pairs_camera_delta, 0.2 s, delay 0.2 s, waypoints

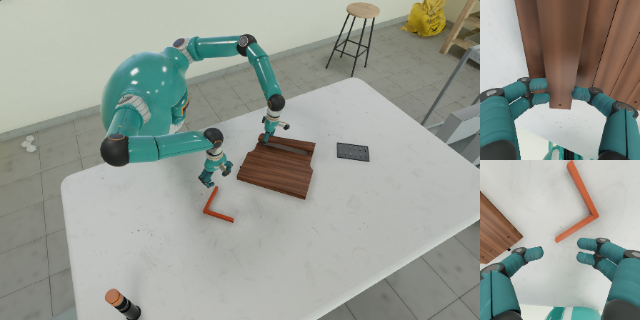R -89 77 1164, 1 64 77, -79 47 -38, 46, tips 0 -32 130, 12 31 131, -12 31 130. L 130 -101 1402, -9 58 81, -37 73 -57, 30, tips 0 25 129, 12 -23 131, -12 -22 130. Base. Camera 1065, -1 -64 -77

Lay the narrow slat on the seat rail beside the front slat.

R: position x=+0 y=+0 z=+0 grip=+1 index index_x=+0 index_y=+0 index_z=+0 middle middle_x=+0 middle_y=+0 middle_z=+0 | L: position x=-1 y=+7 z=+9 rotation rx=+4.8 ry=-6.5 rz=+6.6 grip=-15 thumb thumb_x=+0 thumb_y=-15 thumb_z=-9 index index_x=+0 index_y=+13 index_z=-6 middle middle_x=+0 middle_y=+10 middle_z=-4 | base forward=+0 left=+0 turn_left=+0.0
